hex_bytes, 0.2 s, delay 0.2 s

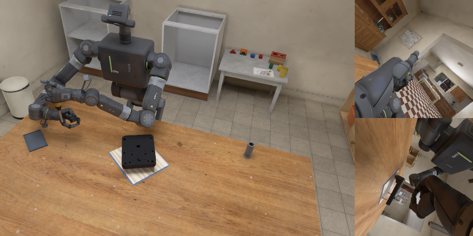R -466 986 1055, 76 20 -61, 63 0 78, 0, tips 17 39 107, 19 51 108, 7 45 63, -10 43 56, -22 41 51. L -578 741 1069, -87 -11 48, 45 19 87, 0, tips 67 -94 79, 21 -34 67, 6 -30 60, -11 -26 55, -29 -43 71. Base. Camera 1126, 5 65 76, 100 -7 0

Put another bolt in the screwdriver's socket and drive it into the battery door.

800800800800800800FFF8008008008008008008008008008008008008008008007F789876E852803804FE8800800800800800800800800800800800800800800800800800800
